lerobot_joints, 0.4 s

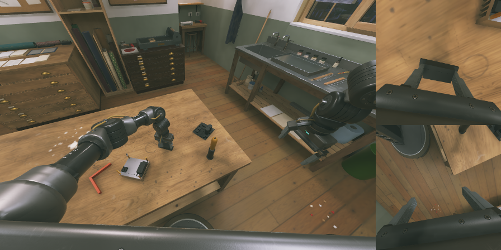R joints 128 60 -127 128 -76 12 -130, 400 -400 371, 0 0 -100, 97 23 0, 110. L joints 63 11 -82 48 -73 -21 108, 585 166 70, 0 0 -100, 24 97 0, 63. Torso joints 865. Base. Camera 129 3 799, 66 2 -75, 3 -100 0
{"right_j1.pos": 127.6, "right_j2.pos": 60.3, "right_j3.pos": -127.1, "right_j4.pos": 127.9, "right_j5.pos": -76.4, "right_j6.pos": 12.1, "right_j7.pos": -130.1, "right_grip.pos": 100, "left_j1.pos": 63.2, "left_j2.pos": 11.0, "left_j3.pos": -82.2, "left_j4.pos": 48.1, "left_j5.pos": -73.4, "left_j6.pos": -20.9, "left_j7.pos": 108.5, "left_grip.pos": 58, "t1.pos": 864.9, "forward.pos": 0.0, "left.pos": 0.0, "turn_left.pos": 0.0}

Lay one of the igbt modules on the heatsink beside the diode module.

{"right_j1.pos": 127.9, "right_j2.pos": 60.2, "right_j3.pos": -127.1, "right_j4.pos": 128.0, "right_j5.pos": -76.6, "right_j6.pos": 12.3, "right_j7.pos": -130.0, "right_grip.pos": 100, "left_j1.pos": 69.1, "left_j2.pos": 12.0, "left_j3.pos": -96.5, "left_j4.pos": 54.2, "left_j5.pos": -69.2, "left_j6.pos": -10.5, "left_j7.pos": 115.3, "left_grip.pos": 49, "t1.pos": 863.3, "forward.pos": 0.0, "left.pos": 0.0, "turn_left.pos": 0.0}
